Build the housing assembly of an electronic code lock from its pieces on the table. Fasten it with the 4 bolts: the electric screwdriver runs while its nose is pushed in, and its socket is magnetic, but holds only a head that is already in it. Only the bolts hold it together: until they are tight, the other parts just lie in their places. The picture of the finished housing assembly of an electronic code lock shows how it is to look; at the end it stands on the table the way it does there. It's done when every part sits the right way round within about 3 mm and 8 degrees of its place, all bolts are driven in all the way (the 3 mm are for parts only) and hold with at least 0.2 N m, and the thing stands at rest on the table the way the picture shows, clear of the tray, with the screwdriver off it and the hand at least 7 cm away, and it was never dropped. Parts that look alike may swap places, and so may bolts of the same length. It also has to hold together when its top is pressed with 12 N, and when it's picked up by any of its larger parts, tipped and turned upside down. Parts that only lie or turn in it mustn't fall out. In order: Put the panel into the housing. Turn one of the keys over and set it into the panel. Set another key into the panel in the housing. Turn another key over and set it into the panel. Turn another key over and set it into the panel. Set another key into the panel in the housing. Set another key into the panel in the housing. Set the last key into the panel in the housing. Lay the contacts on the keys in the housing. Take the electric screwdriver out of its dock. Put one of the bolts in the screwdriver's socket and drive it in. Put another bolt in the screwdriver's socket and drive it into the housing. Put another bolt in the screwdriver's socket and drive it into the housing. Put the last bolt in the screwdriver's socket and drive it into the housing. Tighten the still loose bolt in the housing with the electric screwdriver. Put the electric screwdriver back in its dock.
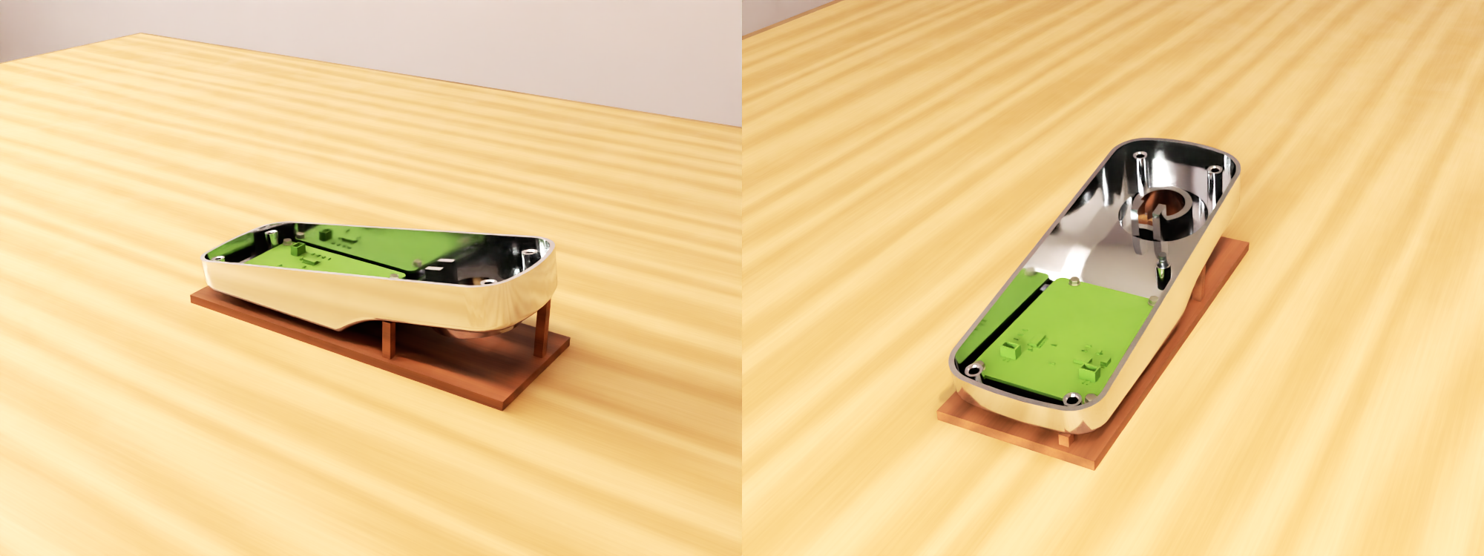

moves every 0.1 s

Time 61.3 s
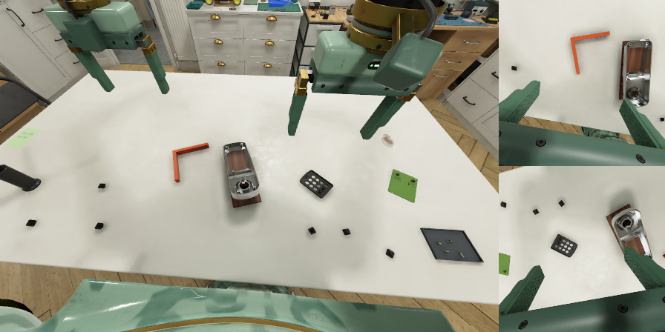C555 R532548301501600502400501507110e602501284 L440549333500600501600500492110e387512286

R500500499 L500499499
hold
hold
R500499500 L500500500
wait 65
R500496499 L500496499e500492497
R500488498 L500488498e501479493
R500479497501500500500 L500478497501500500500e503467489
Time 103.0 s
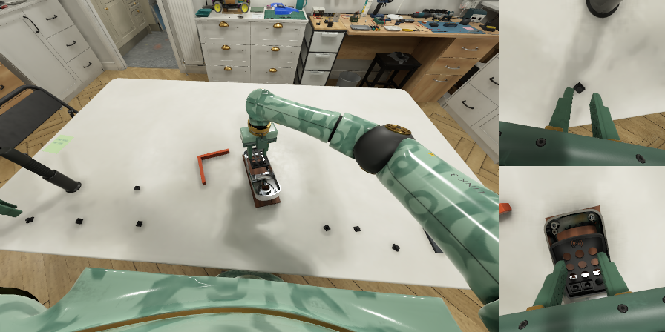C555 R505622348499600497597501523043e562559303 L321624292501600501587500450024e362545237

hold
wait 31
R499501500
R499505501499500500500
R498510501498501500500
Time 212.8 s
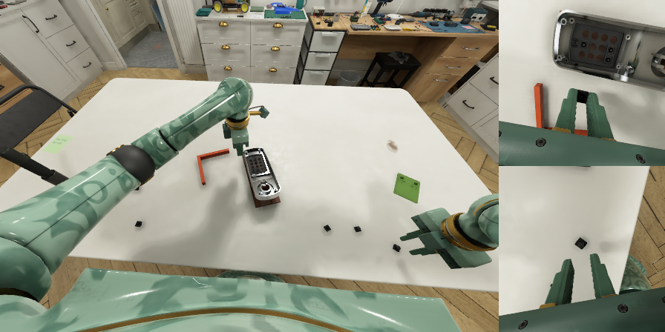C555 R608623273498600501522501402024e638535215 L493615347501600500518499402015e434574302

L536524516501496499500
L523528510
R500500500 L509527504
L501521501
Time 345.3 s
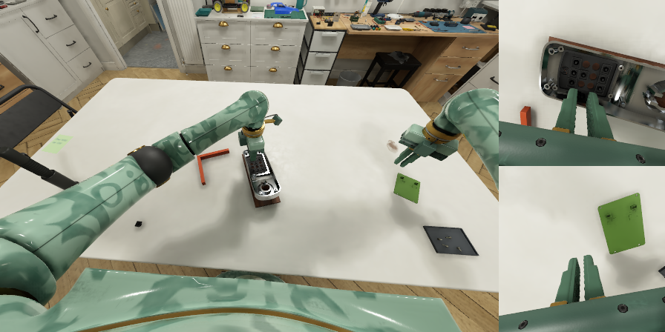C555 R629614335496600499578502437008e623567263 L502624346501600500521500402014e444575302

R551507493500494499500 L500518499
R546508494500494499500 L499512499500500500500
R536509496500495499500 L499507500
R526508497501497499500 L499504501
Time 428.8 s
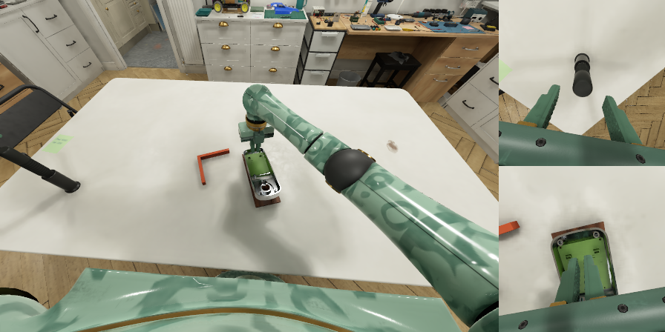C555 R503621355498600498598502522008e550570297 L336580319502600501542500409060e365541255

hold
hold
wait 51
L500500499500500500486
L501503500
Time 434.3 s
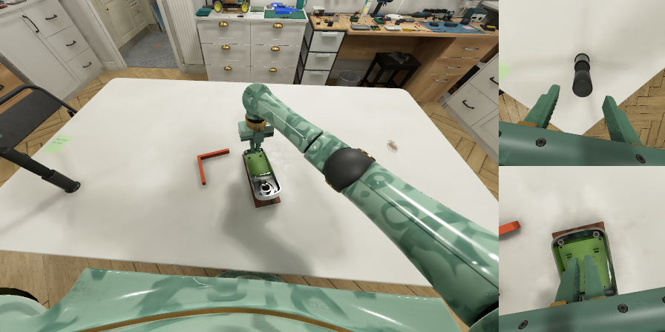C555 R503621355499600498598502522008e550569297 L336580319502600501542500409060e365541254

L502509500
L503518501
L502526501
L501531501
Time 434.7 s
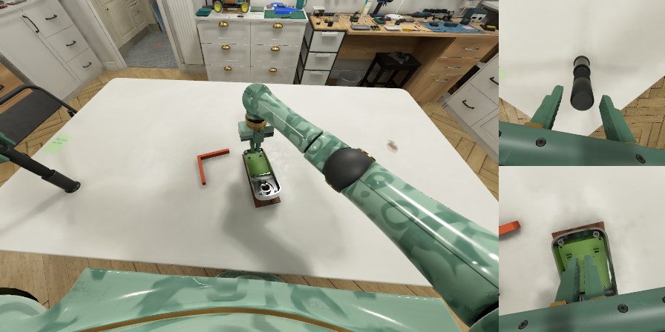C555 R503621355499600498598502522008e550569298 L336589320502600500542500409046e364542253

L500532500
L500529499
L500525499
L500519500
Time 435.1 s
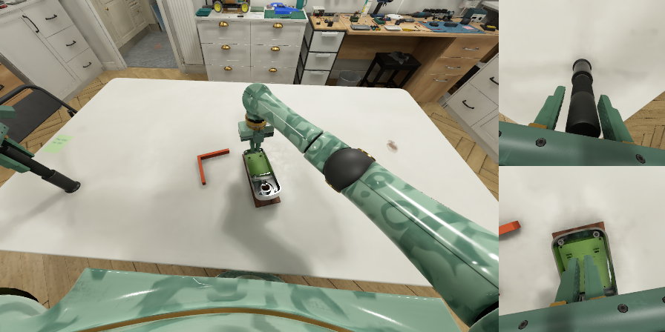C555 R503621355499600498598502522008e550569298 L336601320502600500542500409046e365545253

L501512500
L500506499
L500502499
hold
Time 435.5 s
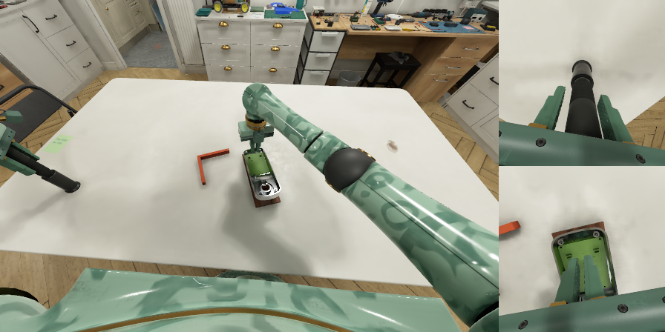C555 R503621355499600498598502522008e550569298 L336604320502600501542500409046e365546253

L500499500500500500469
hold
hold
hold
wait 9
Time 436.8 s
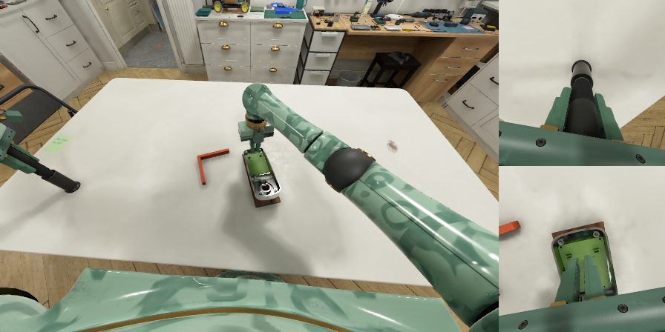C555 R503621355499600498598502522008e550569298 L336604320502600500542499409031e365546253

hold
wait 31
Re496505497
Re492509494
Re489510493
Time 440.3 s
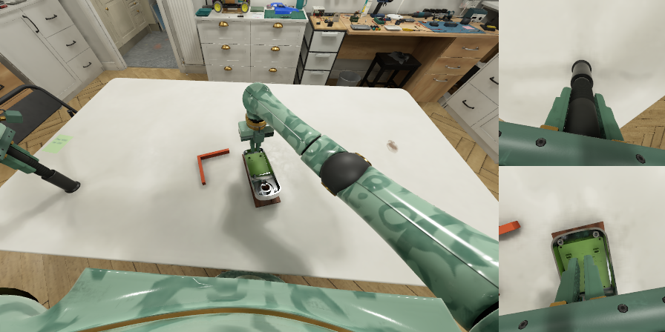C555 R503621354498600498598502522008e548571296 L336603320502600500542499409031e365546253

hold
hold
Re497502498
hold
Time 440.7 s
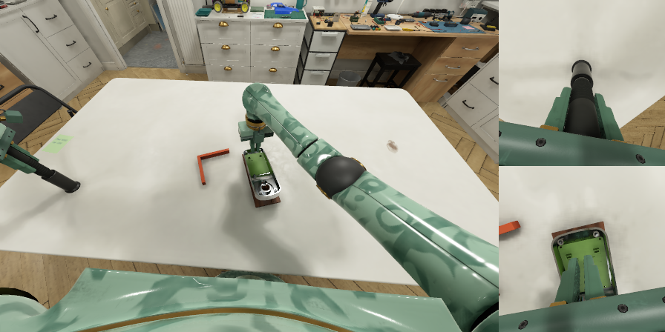C555 R503621354498600498598502522008e546573295 L336604320502600500542499409031e365546253

hold
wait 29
R501500499500500500540 L500498500
R507499496500501500540 L500492500
R516498492500503500540 L500483499
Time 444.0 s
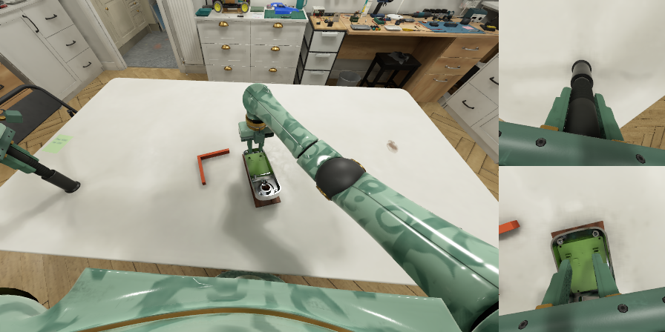C555 R504621354499600498598502521044e547574294 L337603320502600500542499409031e365546253

R530498485500505500540 L500467498
R541497480500508500536 L500454498
R548497476500510500500 L500447499
R550496475499511500500e555512488 L503446500
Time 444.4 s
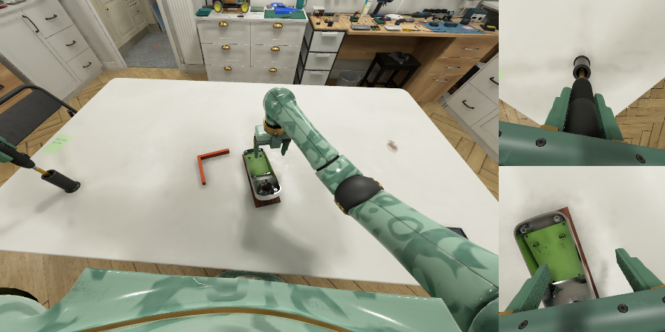C555 R519620347498600499599502511090e561584289 L336586319502600501542500409031e364542253

R550497475499512499500e565498492 L515452501
R550497476498512499500 L529460502500501500500
R550497475498513500500 L541470502500502500500
R550497473498514500500 L548479501500502500500
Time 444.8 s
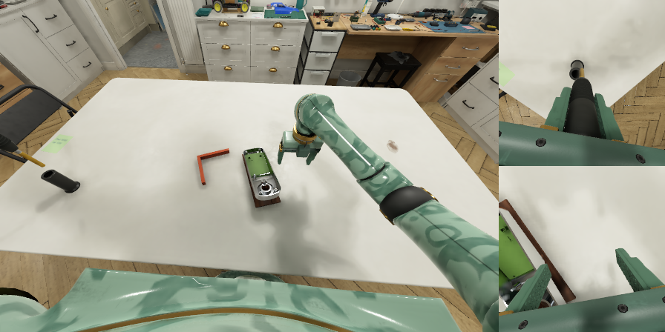C555 R540618338498600499600502494090e586584284 L346570320501600501541500409031e364538254

R549497474499515500500 L552486500500502499500
R549497475499515500500 L555489499500503499500
R549497475499515500500e541493470 L556492500
R549497474499515500500 L556494500500502499500
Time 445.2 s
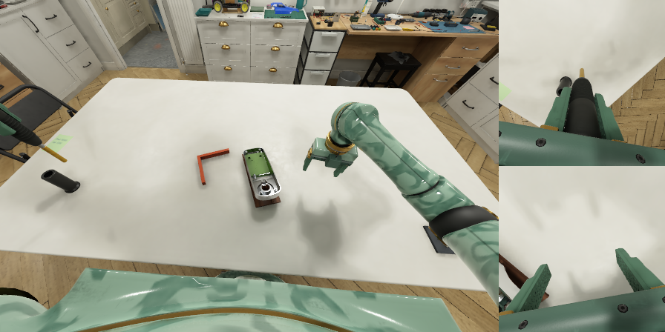C555 R561617328498600500596502473090e606581272 L368565321501600501538501408031e364537253

R548496473499516500500 L556494501500503499500e503499512
R548494473499516500500 L555494501499503499500
R548495474499516500500 L554495501499503499500e506494518
R549496475499516500500 L555497501500503499500e507491519
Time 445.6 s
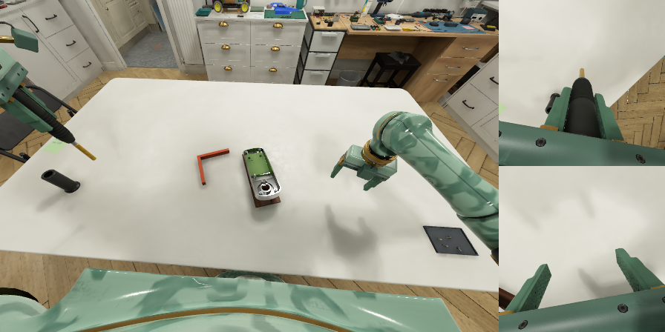C555 R581616317498600500587502452090e621576257 L390563322501600500535500406031e366536259

R551497475499516500500 L554497501500503500500
R552498475499515500500e526478460 L555498500500503500500e510492525
R551497476499515500500 L555498500500503499500
R550496475499515500500 L555498500500503499500e515490528
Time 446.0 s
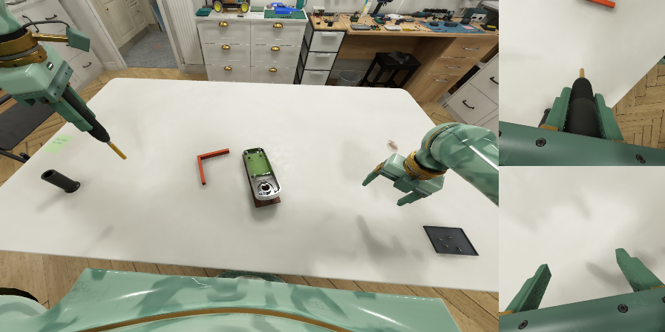C555 R602614307497600499574502433090e632565240 L413562322501600501531500405031e370532269

R548496476500514500500e516464464 L553498500500503500500
R545498477500513499500e510472468 L551497500500503500500
R544499478500513499500e503491469 L550498500500503499500
R544499476500513500500 L551499500500502499500
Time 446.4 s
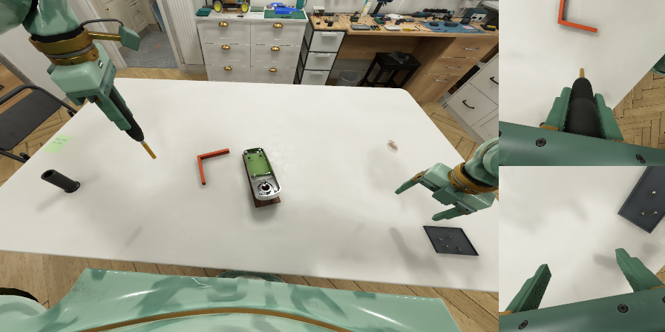C555 R622613298497600500560502420090e636555226 L434562323501600500527500404031e378529282

R546501473499512500500 L552500500500502500500
R548501472499512499500 L554500501500503500500
R548502473499511499500 L554500501
R547503475499511499500 L553500500501502499500
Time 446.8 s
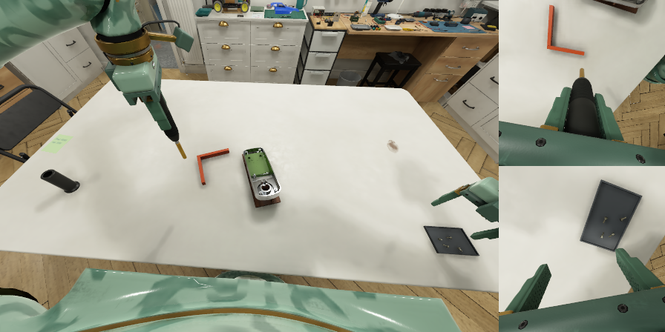C555 R642613287497600501545502411090e633561215 L456562324501600500524500403031e392526296

R540504479499509499500 L552500500501502499500
R530506483499506500500 L551501501500502499500
R519508488499504500500 L543501501500502500500
R511508493 L533501501
